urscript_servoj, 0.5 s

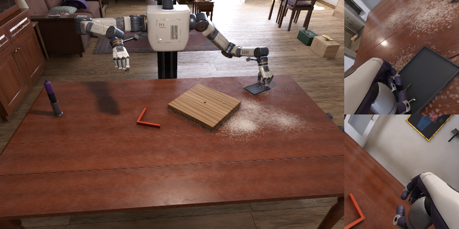R joints 107 62 -98 108 62 -46 46, 639 -241 267, 37 10 -93, 89 24 38, 4, tips 18 33 106, 18 61 108, 7 44 74, -10 40 66, -21 39 60. L joints -16 44 42 101 53 -74 -9, 401 602 11, 0 0 -100, -98 -21 0, 5, tips 18 -33 106, 18 -62 108, 6 -43 75, -10 -40 66, -21 -39 60. Torso joints 593. Base. Camera 1732 -94 856, -78 6 -62, 7 100 0
servoj([1.8605, 1.0742, -1.7080, 1.8780, 1.0747, -0.8006, 0.7988]) # right
rq_move(243) # right
set_thumb([0.018, 0.033, 0.106]) # right
set_index([0.018, 0.061, 0.108]) # right
set_middle([0.007, 0.044, 0.074]) # right
set_ring([-0.010, 0.040, 0.066]) # right
set_little([-0.021, 0.039, 0.060]) # right
servoj([-0.2845, 0.7694, 0.7245, 1.7598, 0.9229, -1.2975, -0.1490]) # left
rq_move(243) # left
set_thumb([0.018, -0.033, 0.106]) # left
set_index([0.018, -0.062, 0.108]) # left
set_middle([0.006, -0.043, 0.075]) # left
set_ring([-0.010, -0.040, 0.066]) # left
set_little([-0.021, -0.039, 0.060]) # left
set_torso([0.593])
set_base([0.000, 0.000, 0.0000])

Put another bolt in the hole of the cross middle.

set_ring([-0.010, 0.040, 0.065]) # right
servoj([-0.2890, 0.7509, 0.7077, 1.7542, 0.9140, -1.2729, -0.1629]) # left
set_base([0.000, 0.000, 0.0002])
